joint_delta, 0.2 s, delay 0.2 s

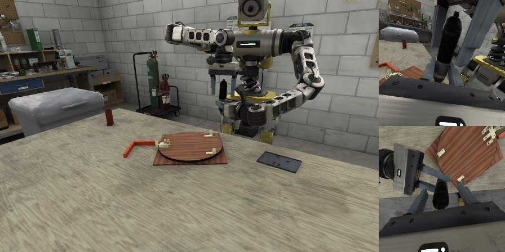R joints 102 15 -98 93 -81 85 -103, 428 -4 261, 3 0 -100, 0 -100 0, 73. L joints 57 19 -68 54 -32 92 -102, 426 -8 219, -56 -83 -1, -83 56 -3, 30. Torso joints 440. Base. Camera 1280 328 481, -80 -47 -37, -49 87 -4

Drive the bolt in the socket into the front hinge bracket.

R498500499501498498500490 L500500500501501500500490 B500500500
